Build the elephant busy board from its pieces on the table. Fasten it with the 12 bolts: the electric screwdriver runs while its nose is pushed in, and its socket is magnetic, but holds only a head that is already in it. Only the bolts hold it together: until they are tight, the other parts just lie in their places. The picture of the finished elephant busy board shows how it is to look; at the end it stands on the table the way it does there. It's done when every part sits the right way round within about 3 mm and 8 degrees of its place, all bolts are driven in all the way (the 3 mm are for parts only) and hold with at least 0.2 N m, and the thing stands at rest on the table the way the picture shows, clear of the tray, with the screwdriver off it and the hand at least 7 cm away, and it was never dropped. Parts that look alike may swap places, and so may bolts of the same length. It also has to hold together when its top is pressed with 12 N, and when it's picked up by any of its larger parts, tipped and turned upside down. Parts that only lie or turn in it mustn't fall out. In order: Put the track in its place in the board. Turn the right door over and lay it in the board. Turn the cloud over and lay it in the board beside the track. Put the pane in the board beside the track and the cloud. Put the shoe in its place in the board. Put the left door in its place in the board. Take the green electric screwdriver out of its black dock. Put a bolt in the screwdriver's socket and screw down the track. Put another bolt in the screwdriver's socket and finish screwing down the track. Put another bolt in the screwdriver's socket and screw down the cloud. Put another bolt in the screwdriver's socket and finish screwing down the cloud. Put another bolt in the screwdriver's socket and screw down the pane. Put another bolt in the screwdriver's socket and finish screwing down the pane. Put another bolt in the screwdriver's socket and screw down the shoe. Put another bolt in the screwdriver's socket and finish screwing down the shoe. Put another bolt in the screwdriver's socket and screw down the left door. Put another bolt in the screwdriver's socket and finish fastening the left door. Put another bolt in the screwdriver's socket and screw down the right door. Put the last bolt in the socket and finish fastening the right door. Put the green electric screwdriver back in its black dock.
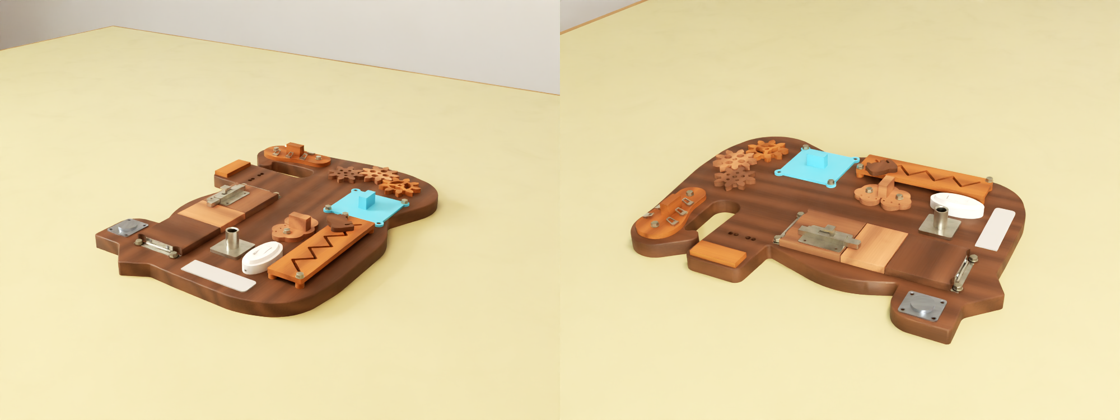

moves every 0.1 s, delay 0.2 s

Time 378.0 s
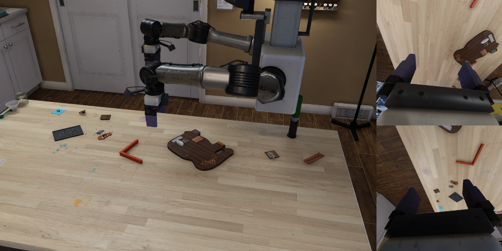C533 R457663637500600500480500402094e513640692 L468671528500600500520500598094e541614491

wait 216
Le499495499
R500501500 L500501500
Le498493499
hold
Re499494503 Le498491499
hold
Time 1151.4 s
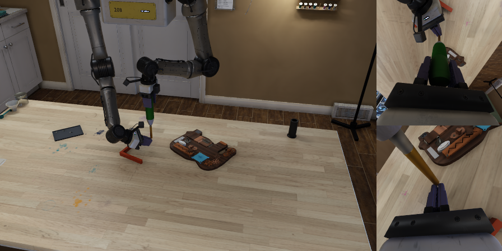C533 R452746598579550535532515406002e397665636 L455693597498600500514500599037e516664649

L498501501500457500500
L498499501499457500500
L498499501499458500500
L499499500499466501500
L499500499500482501500
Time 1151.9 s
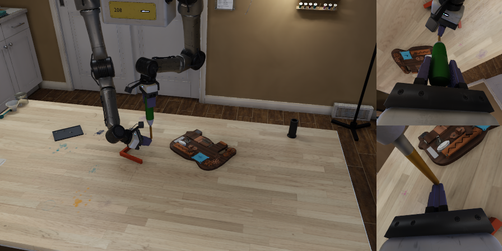C533 R452746598579550535532515406000e397665636 L454693598500600499440501580037e499660666

L500501499
L500499499
L500499500499500501500
hold
hold
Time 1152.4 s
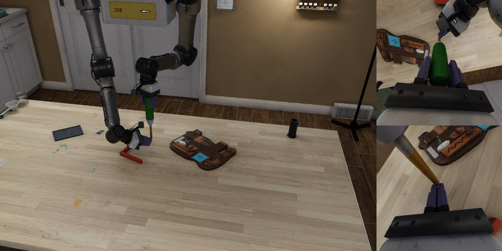C533 R452746598579550535532515406001e397665637 L454693598500600499423500563037e495659668

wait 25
R500500500500500500514
R500500500500500500508
hold
hold
hold
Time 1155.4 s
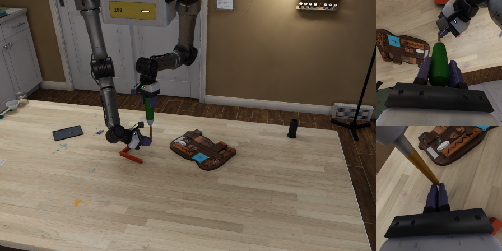C533 R452746598579550535532515406012e397665637 L454694598499600499423500563037e495659669

L500497500
L499494499
L499491499
L499489499
L501489500
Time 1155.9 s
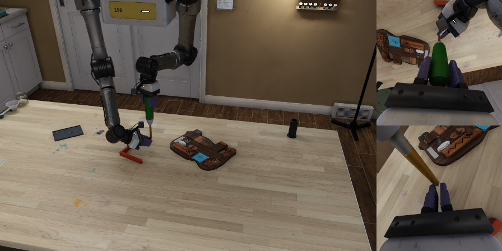C533 R452746598579550535532515406009e397665637 L454692598499600499423500563037e495659668

L501490500
L501493500
hold
hold
hold
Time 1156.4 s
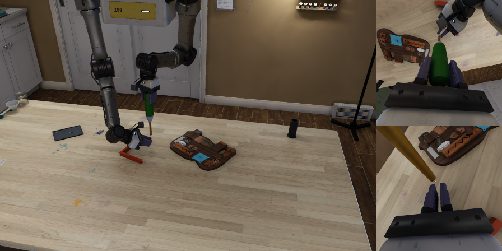C533 R452746598579550535532515406009e397665637 L454688598499600499423500563037e494659668

hold
hold
hold
hold
hold
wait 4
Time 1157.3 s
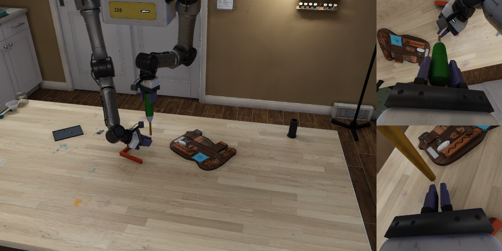C533 R452746598579550535532515406009e397665637 L454688598499600499423500563037e494659668

hold
hold
hold
hold
hold
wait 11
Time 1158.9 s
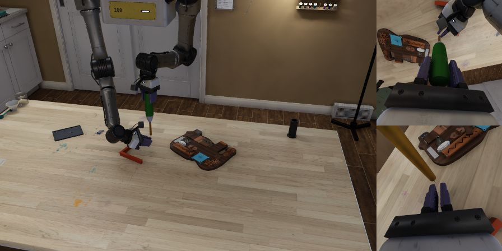C533 R452746598579550535532515406009e397665637 L454688598499600499423500563037e494659668

hold
hold
hold
hold
hold
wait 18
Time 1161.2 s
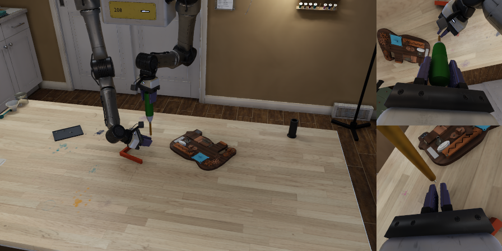C533 R452746598579550535532515406009e397665637 L454688598499600499423500563037e494659668

hold
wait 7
R499500499 L502498500
R496498498 L507498501
R490496498498499499500 L514499502
R483495500494497499500 L523501502
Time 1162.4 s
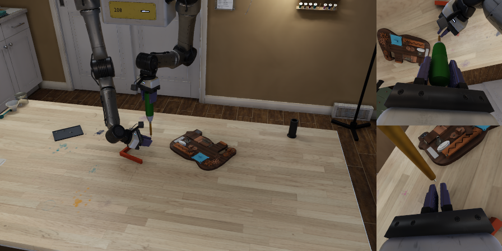C533 R451746598579550535532515406009e397665637 L456688598499600499423500563037e495659668

R476495503489493498517 L532503503
R469495507483489497500 L541503504500500499500
R465496510477486496500 L545502505e530490514
R464498513473483496500 L547503504
R464499514472481496500 L548505504
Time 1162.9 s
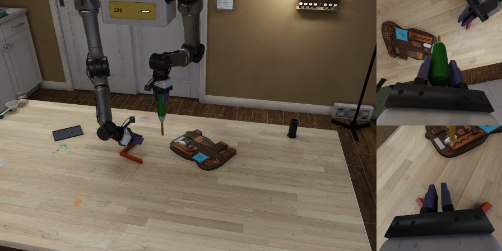C533 R437743600577555533546490412021e387667646 L473690600499600499423500563037e508656674

R464500515471480496500 L551505503
R464500516472479496500e465497524 L552505503
R464500517473478497500 L551505503
R463499516473478497500 L550505503
R464500517473477497500 L549505504
